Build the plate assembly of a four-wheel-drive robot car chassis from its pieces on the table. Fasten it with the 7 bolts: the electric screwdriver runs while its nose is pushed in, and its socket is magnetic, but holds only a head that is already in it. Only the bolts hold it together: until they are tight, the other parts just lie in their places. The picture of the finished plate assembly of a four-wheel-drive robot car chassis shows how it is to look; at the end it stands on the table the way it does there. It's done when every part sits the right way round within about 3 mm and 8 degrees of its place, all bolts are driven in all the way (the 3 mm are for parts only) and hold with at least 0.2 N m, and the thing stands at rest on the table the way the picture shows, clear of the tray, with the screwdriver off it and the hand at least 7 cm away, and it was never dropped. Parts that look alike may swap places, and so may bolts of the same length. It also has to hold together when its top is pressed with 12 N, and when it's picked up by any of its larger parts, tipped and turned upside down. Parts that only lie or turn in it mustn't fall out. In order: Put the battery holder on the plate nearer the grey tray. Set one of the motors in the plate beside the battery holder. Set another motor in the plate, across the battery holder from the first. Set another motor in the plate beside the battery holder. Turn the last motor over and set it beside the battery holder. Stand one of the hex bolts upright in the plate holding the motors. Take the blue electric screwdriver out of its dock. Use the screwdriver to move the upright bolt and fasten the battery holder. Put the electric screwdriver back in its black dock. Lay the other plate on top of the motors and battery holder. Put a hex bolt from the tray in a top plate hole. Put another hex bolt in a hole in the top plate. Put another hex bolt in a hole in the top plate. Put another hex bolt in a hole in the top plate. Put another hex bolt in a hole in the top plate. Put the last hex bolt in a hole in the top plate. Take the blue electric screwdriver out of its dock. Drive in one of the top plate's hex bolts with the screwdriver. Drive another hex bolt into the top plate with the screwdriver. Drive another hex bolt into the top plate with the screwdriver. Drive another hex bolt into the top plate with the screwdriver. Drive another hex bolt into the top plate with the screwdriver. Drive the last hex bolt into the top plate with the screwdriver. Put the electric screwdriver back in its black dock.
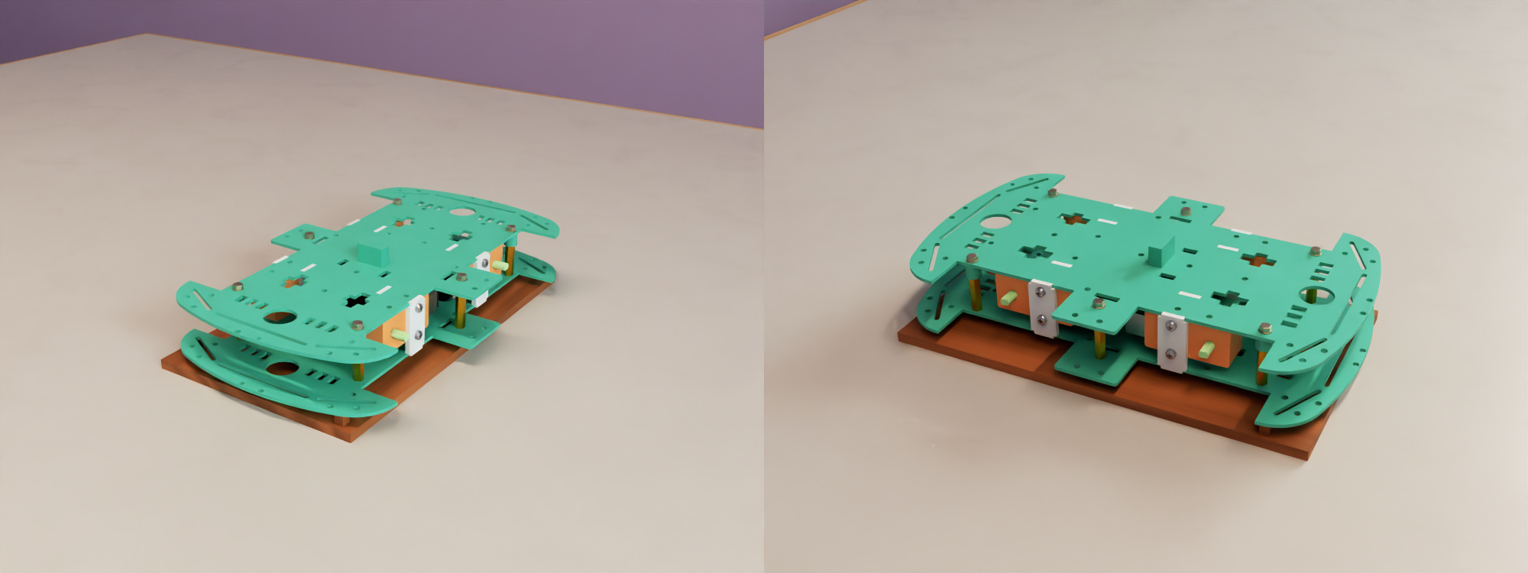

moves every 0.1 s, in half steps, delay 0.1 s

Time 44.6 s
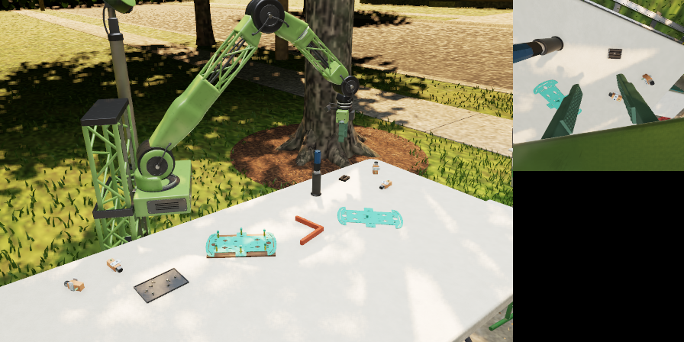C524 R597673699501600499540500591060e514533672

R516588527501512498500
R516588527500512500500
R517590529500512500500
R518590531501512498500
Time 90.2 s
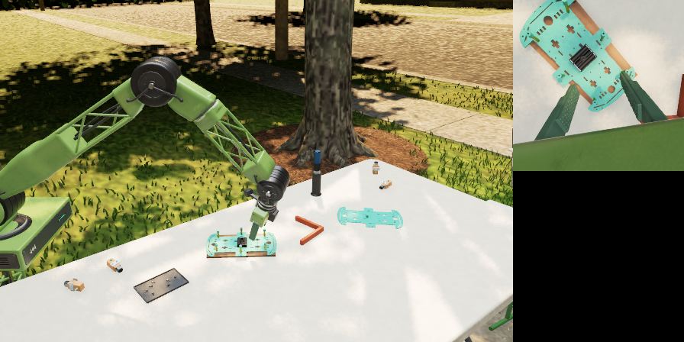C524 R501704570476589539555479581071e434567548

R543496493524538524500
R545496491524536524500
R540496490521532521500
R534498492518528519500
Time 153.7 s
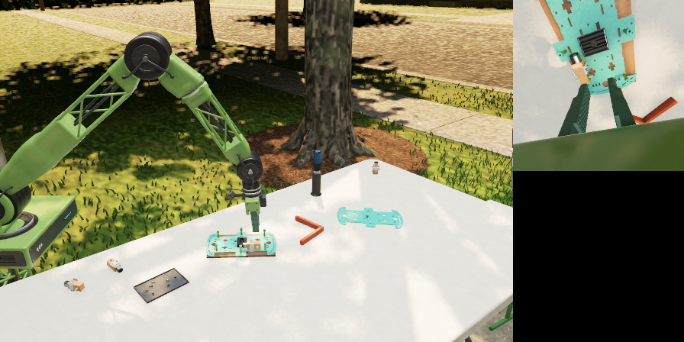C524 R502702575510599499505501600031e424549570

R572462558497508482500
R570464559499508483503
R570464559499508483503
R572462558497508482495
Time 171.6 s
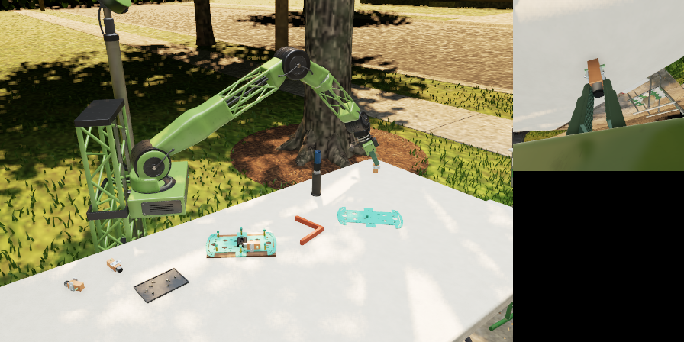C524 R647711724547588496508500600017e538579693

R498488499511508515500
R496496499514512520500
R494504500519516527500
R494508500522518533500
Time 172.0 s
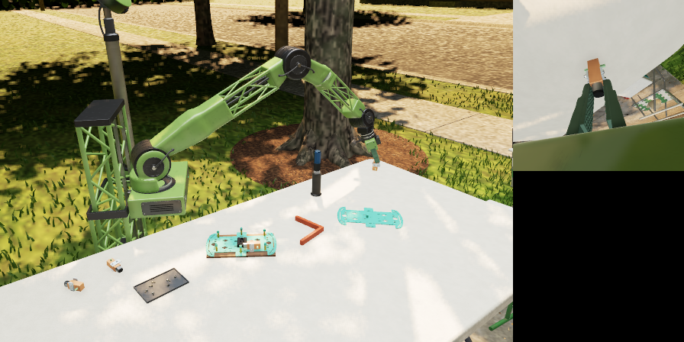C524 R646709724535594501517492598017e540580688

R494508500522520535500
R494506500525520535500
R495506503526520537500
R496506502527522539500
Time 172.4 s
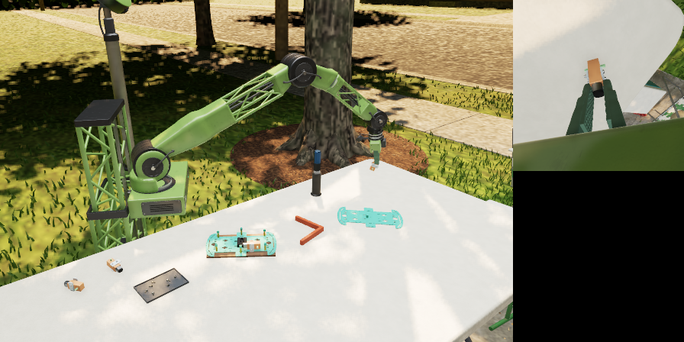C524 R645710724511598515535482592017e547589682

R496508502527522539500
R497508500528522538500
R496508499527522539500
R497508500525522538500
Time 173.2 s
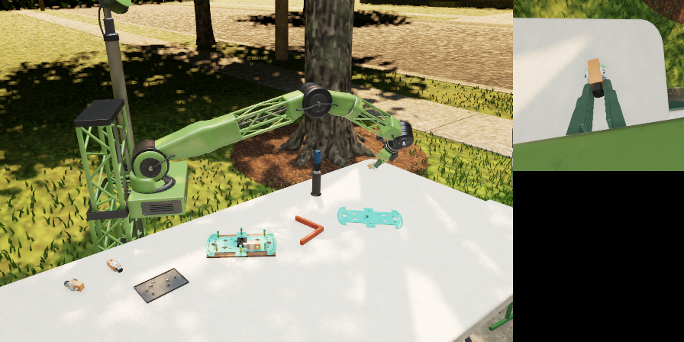C524 R644714724470578555574483565017e561619667

R501510498525524538500
R503512500525520535500
R504512498522518533500
R503508497516514524500
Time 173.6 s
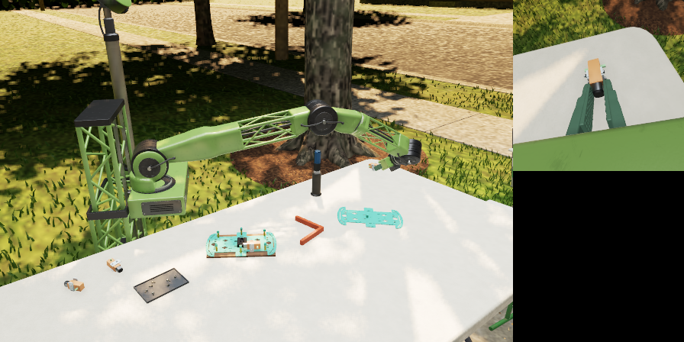C524 R644716725462557573586494550018e565634660

R501504498510510516500
R500504500506506511500
R500504500
hold
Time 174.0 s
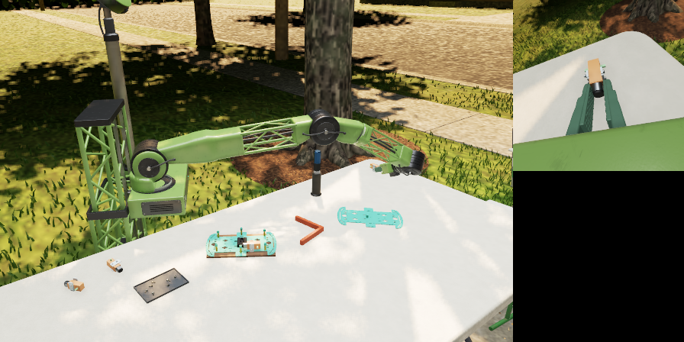C524 R644717724461547579590500544017e566638658

hold
hold
hold
hold
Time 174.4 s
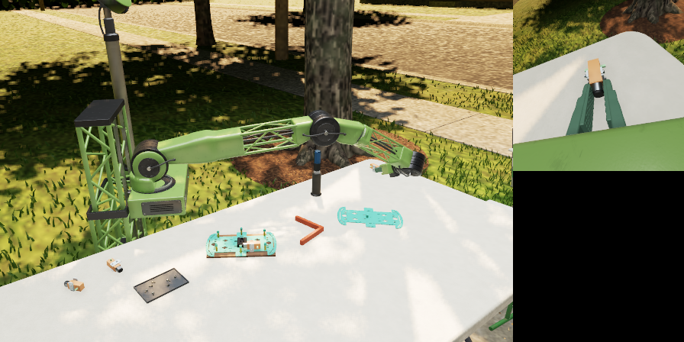C524 R644717724461547579590500544018e566638658

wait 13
R500502500
R500504500
R500508500503502500500
R500510500504502501500
R500510500504502501500
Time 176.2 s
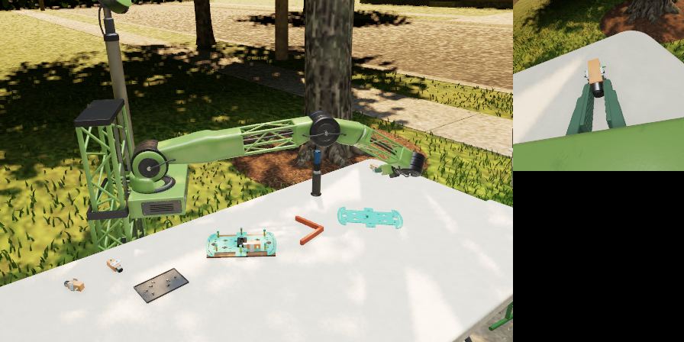C524 R644718724462546580590500543017e566639658

R500508500
R500504500502500501500
R500502500502500501514
R500500500500500500511
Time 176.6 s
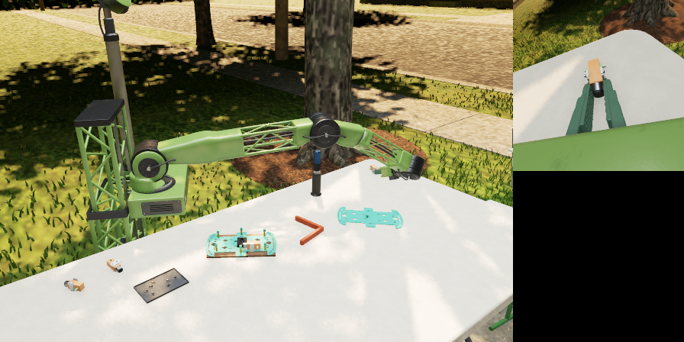C524 R644719724462544581590500543018e566641658

hold
hold
R500502500
hold
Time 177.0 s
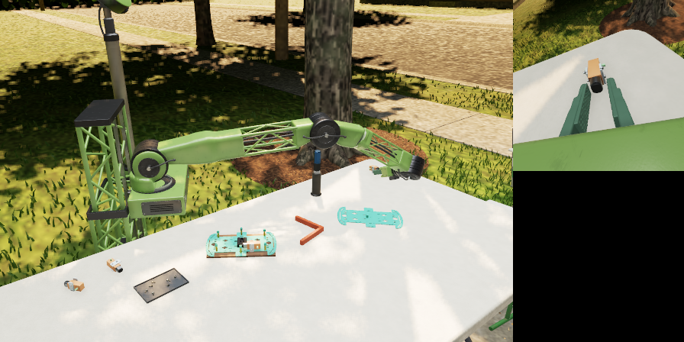C524 R644720724462544581590500543029e566641658

hold
hold
hold
hold
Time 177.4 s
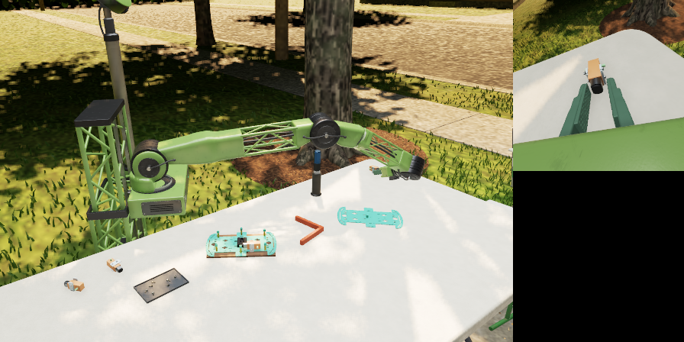C524 R644720724462544581590500543029e566641658

hold
hold
hold
hold
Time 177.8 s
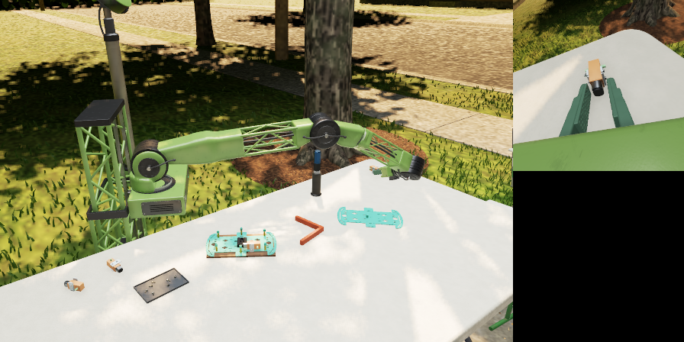C524 R644720724462544581590500543029e566641658

hold
hold
hold
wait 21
R502498494
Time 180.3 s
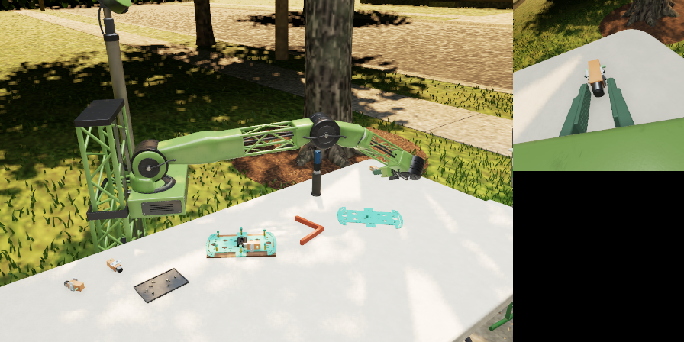C524 R644720724462544581590500543029e566641658

R505494488
R507488483498500499500
R510482480494500498500
R509474481485500492500
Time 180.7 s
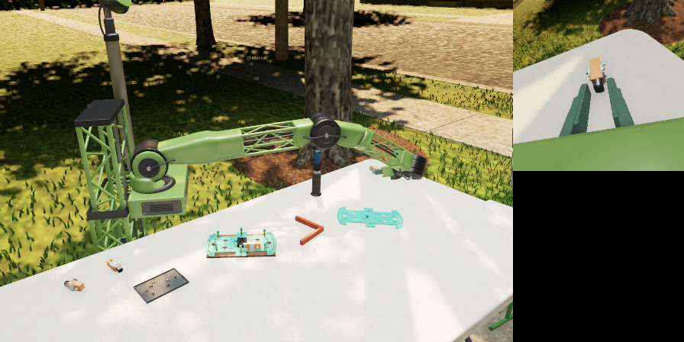C524 R646718721462545581590500543029e567640656

R506472487478500489500
R503468497468500485500
R500478503461500481500
R498486506455498479500
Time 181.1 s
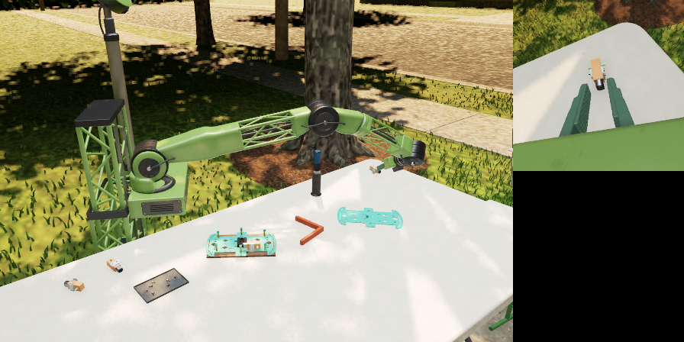C524 R647711719469567568590499543029e563622660

R497496503450498478500
R497506503450500478500
R497504503452500476500
R499508502452500476500
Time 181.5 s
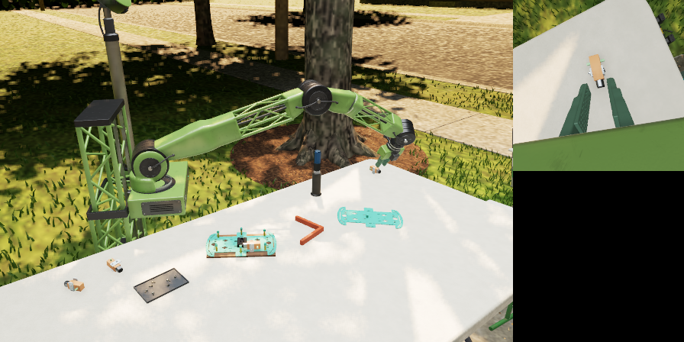C524 R647711720481590539590500543029e557606671

R499508502452500476500
R500506500455500479500
R500504500462498483500
R500502500472498486500
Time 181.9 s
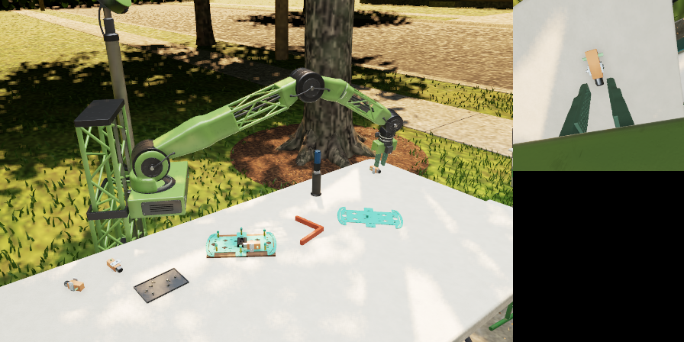C524 R647712720496600509590500544029e551598682

R501502498481500491500
hold
R500502500496500499500
hold
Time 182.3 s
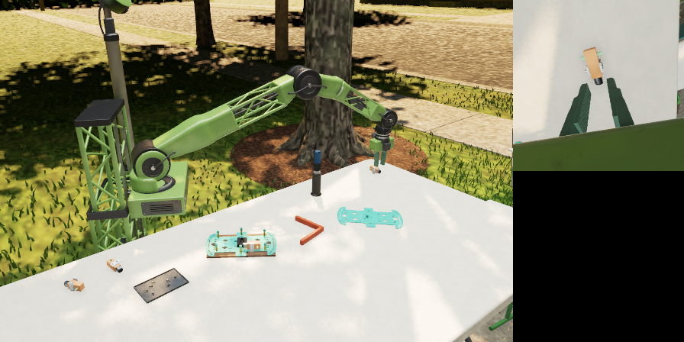C524 R647712720500600500590500544029e549598686

hold
hold
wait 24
R500504500
R500510500
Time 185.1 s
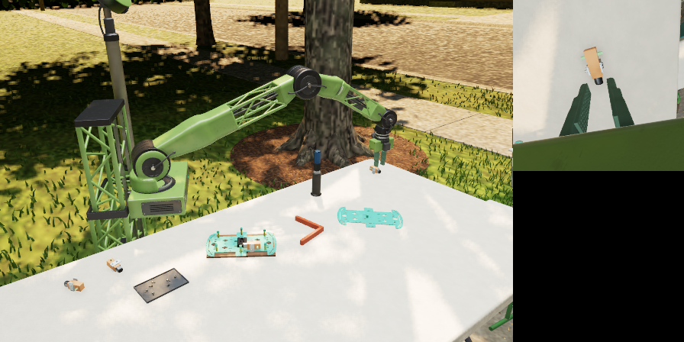C524 R647712720500600500590500544029e549598686

R499520502
R499528502
R499528502
R499522502
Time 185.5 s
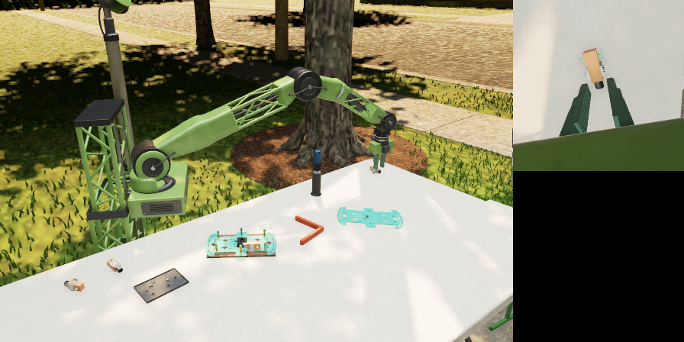C524 R646716720500600500590500544029e550600686

R500514500
R500510500
hold
hold
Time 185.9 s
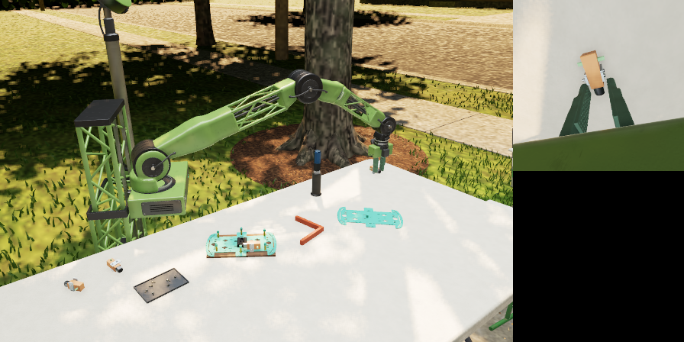C524 R646720720500600500590500544029e551602687

R500500500500500500479
hold
hold
hold
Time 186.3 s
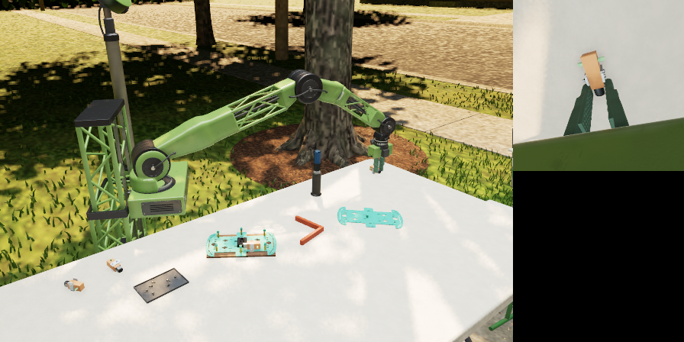C524 R646720720500600500590500544018e551602687

hold
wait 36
R500494500
R500486500
R494476495500496500500
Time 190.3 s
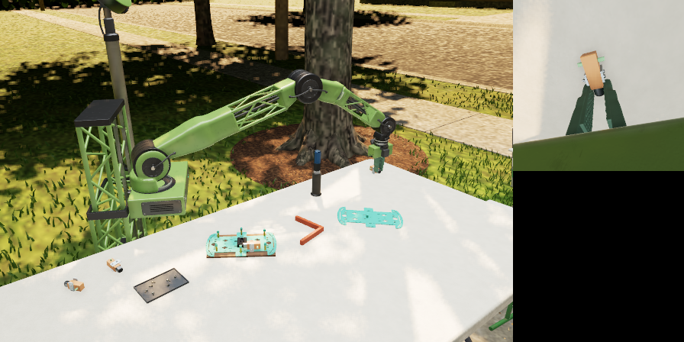C524 R646719720500600500590500544018e550601687

R484466488500490500500
R470454476500484500500
R458448466500476500500
R449446458502470501500
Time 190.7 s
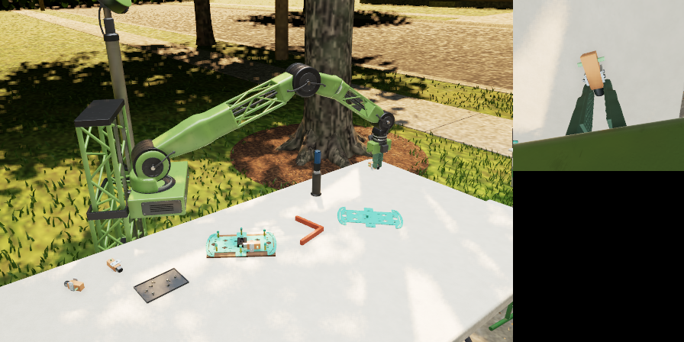C524 R642711717501600499585500552018e546588683

R443448455502468501500
R440448453500466500500
R437446453500466500500
R439446451499466502500
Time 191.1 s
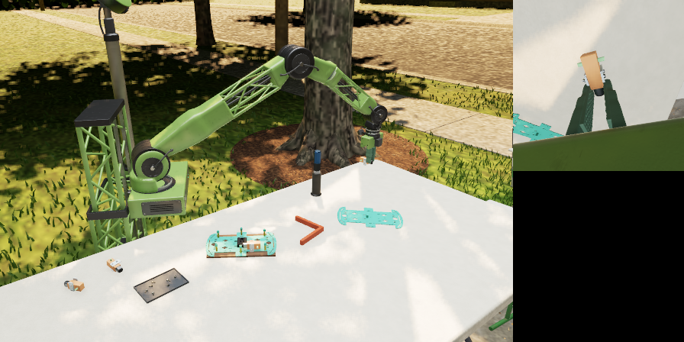C524 R629700707501600500569499572018e537568677

R442448451499466502500
R440448453500466503500
R439446454500466503500
R440448453500466500500
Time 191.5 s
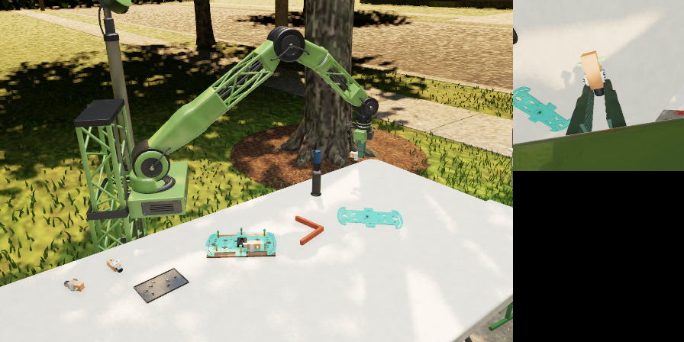C524 R615688696501600500548499588018e527551670

R440448453500466500500
R442448451499466502500
R442448451499466502500
R440448453502466501500
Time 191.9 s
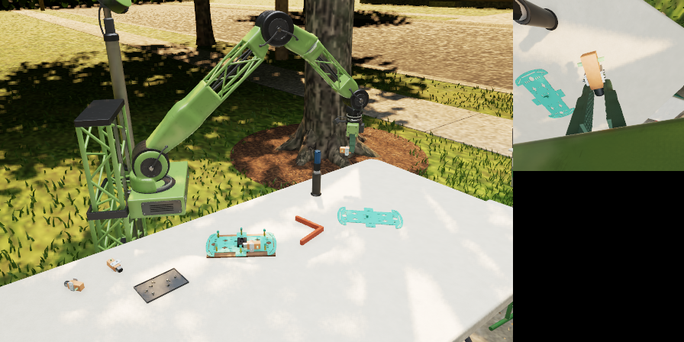C524 R602677686501600500523500597018e515536663

R440450456502466501500
R448456459499470502500
R455464466499476502500
R469474478500482500500
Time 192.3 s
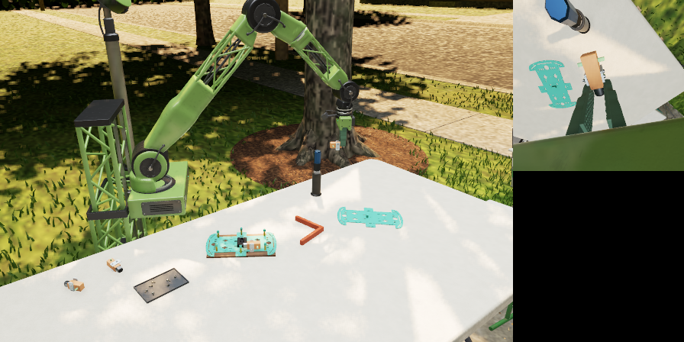C524 R590668677501600500501500600018e506527658

R481484486500490500500
R492494493499496502500
hold
R500500500
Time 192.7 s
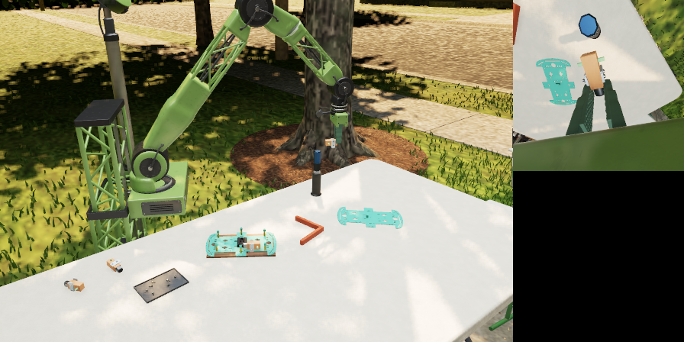C524 R586664674501600500492500600018e501523655

hold
hold
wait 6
B499499500
B495497500
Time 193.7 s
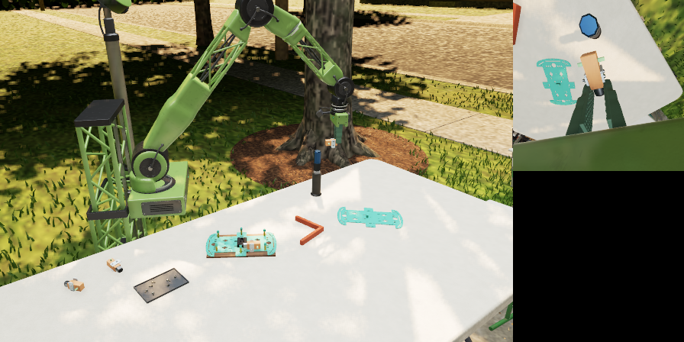C524 R586664673500600500492500600018e501523655

B488493499
B481489498
B473486497
B467482497
